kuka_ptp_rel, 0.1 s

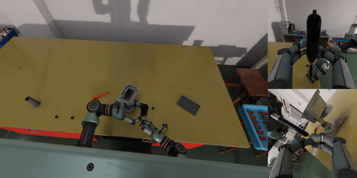R joints -29 -5 88 103 -58 16, 337 -17 130, 59 80 -5, 47 -40 -79, 0, tips 0 -5 129, 12 3 130, -12 4 130. L joints -14 -4 103 86 -91 -1, 338 -15 274, 0 -100 0, -100 0 0, 26, tips 0 22 146, 12 -21 146, -12 -22 146. Torso joints 836. Base. Camera 121 7 824, 54 5 -84, 10 -100 0

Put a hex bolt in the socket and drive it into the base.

R: SET_thumb({thumb_x 0.0, thumb_y -5.0, thumb_z 1.0})
R: SET_index({index_x 0.0, index_y 4.9, index_z 1.0})
R: SET_middle({middle_x 0.0, middle_y 6.0, middle_z 1.0})
L: GRIP(11.1)
